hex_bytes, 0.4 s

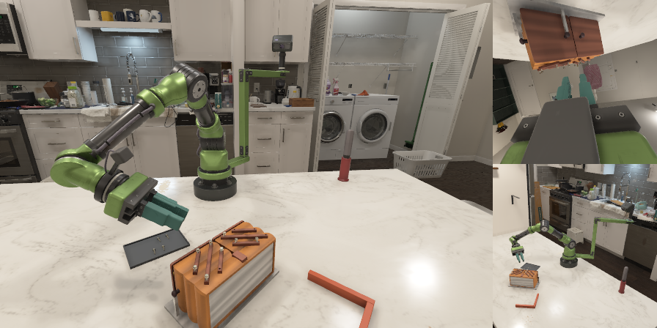R -133 256 410, 89 45 -6, 11 -7 99, 20. Camera 417, 0 33 94, 100 0 0

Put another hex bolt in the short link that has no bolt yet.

8B78E77503DEAD4517CA1
